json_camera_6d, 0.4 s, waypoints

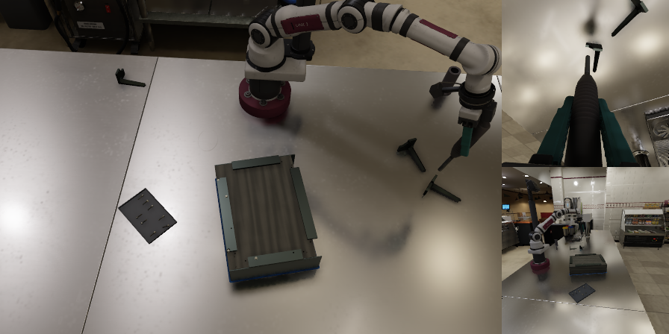R 518 -52 1049, 24 66 71, 57 -69 45, 32. Camera 1108, 0 -54 -84
{"arm": {"position": [0.518, -0.052, 1.049], "rotation": [-0.786, -0.298, 0.542, 0.571, -0.686, 0.450], "gripper": 0.032}}

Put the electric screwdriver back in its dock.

{"arm": {"position": [0.594, -0.161, 1.112], "rotation": [-0.810, -0.243, 0.534, 0.523, -0.713, 0.468], "gripper": 0.000}}
